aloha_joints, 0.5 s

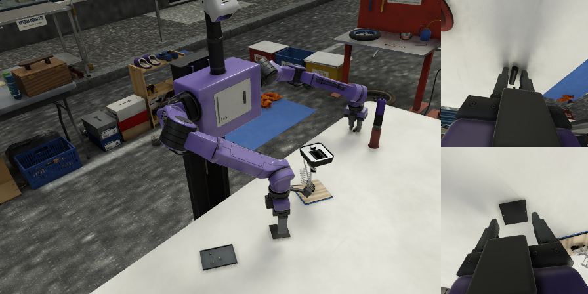R joints 112 34 47 96 -53 -70 -164, 522 -186 812, 0 0 -100, -80 60 0, 72. L joints 150 114 26 105 -88 -112 -42, 369 570 780, -3 23 -97, -99 -14 0, 27. Torso joints 688. Base. Camera 1079 -856 1700, -65 52 -55, 67 74 -9
[2.610, 1.991, 0.456, 1.828, -1.542, -1.954, -0.735, 0.29, 1.960, 0.597, 0.820, 1.669, -0.919, -1.225, -2.869, 0.77, 0.688, 0.000, 0.000, 0.000]

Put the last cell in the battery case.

[2.610, 1.992, 0.453, 1.825, -1.549, -1.946, -0.740, 0.10, 1.960, 0.596, 0.820, 1.669, -0.918, -1.225, -2.869, 0.77, 0.688, 0.000, 0.000, 0.000]
